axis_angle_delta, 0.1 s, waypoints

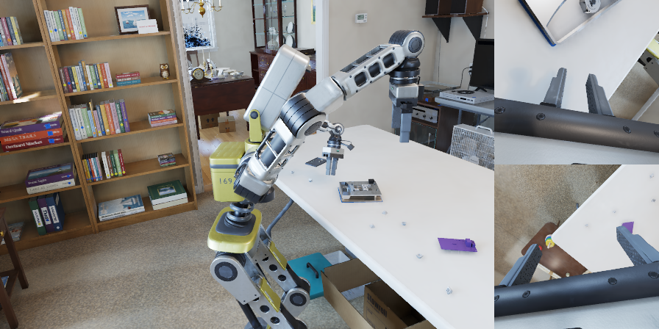R 442 -231 1277, 1 0 -100, -1 100 0, 110. L 280 511 839, -12 -35 -93, -60 -72 35, 30. Base. Camera 261 -1206 1580, -20 91 -37, 98 19 -8

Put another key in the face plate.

right position: 0.0 0.0 -0.1
left position: -2.5 1.9 -0.3; rotation: -0.02 0.43 0.90 27.4
base: 0.0 0.0 0.0
